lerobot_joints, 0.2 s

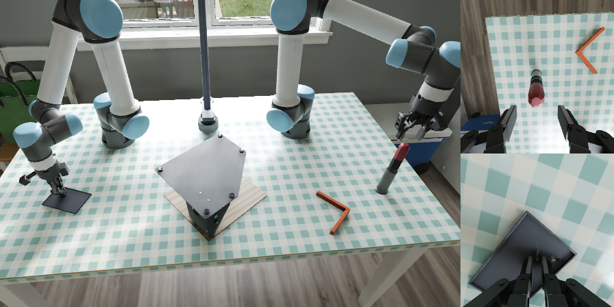R joints -46 2 143 145 90 25, 391 -567 788, -1 0 -100, -95 -32 1, 12. L joints -47 -4 104 99 90 -49, 469 662 1040, -1 -1 -100, -4 -100 1, 60. Camera 1165 -8 1638, -74 7 -67, 9 100 1
{"right_j1.pos": -45.7, "right_j2.pos": 1.8, "right_j3.pos": 143.0, "right_j4.pos": 144.8, "right_j5.pos": 89.7, "right_j6.pos": 25.4, "right_grip.pos": 14, "left_j1.pos": -47.1, "left_j2.pos": -3.9, "left_j3.pos": 103.6, "left_j4.pos": 99.5, "left_j5.pos": 90.0, "left_j6.pos": -49.1, "left_grip.pos": 70}

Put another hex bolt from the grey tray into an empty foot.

{"right_j1.pos": -45.3, "right_j2.pos": 2.1, "right_j3.pos": 142.8, "right_j4.pos": 144.7, "right_j5.pos": 90.1, "right_j6.pos": 25.7, "right_grip.pos": 9, "left_j1.pos": -47.1, "left_j2.pos": -3.9, "left_j3.pos": 103.6, "left_j4.pos": 99.5, "left_j5.pos": 90.0, "left_j6.pos": -49.1, "left_grip.pos": 70}
